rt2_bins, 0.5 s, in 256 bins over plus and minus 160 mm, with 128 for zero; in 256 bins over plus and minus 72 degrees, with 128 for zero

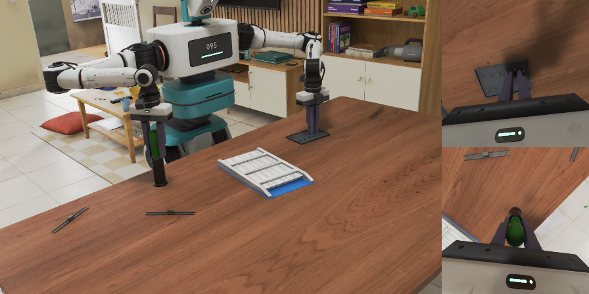R 286 -370 113, 0 0 -100, -86 -50 0, 35. L 380 296 15, 0 0 -100, 19 98 0, 12. Base. Camera 1553 -1097 722, -73 57 -39, 64 77 -7

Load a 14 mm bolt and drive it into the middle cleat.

0 127 128 165 128 128 128 255 128 128 129 128 128 129 240 128 128 128
